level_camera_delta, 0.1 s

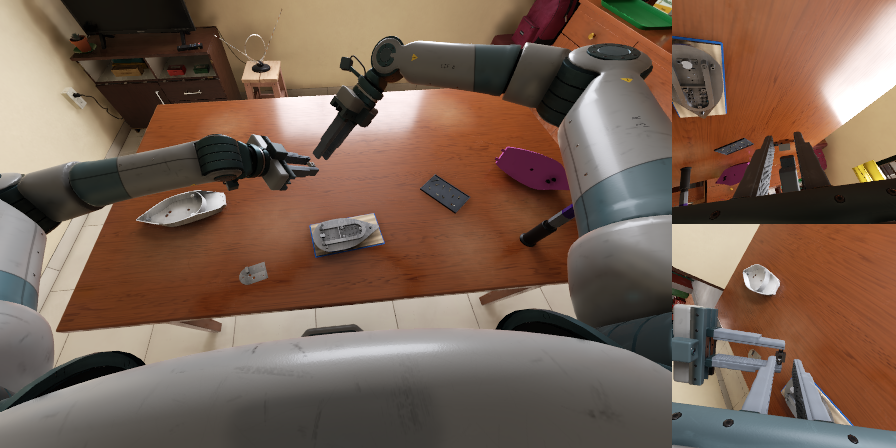R -37 464 489, -60 75 -28, 55 64 54, 26. L -74 491 470, 55 64 54, -57 -19 80, 31. Base. Camera 691, 0 86 50, 100 0 0

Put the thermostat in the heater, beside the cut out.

R499501499500500500500 L510498506500499498490 B500500500
